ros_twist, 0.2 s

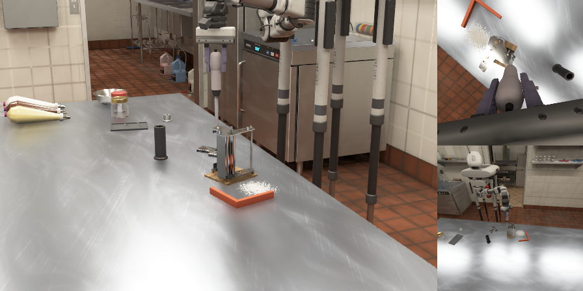R 663 458 337, 3 7 -100, 86 -50 -1, 35. Base. Camera 1283 2102 648, -34 -89 -30, -93 36 -1

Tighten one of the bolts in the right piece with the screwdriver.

twist: {linear: {x: -0.010, y: 0.004, z: 0.000}, angular: {x: 0.00, y: 0.00, z: 0.00}}
gripper: {position: 0.000}
cmd_vel: {linear: {x: 0.000, y: 0.000}, angular: {z: 0.00}}
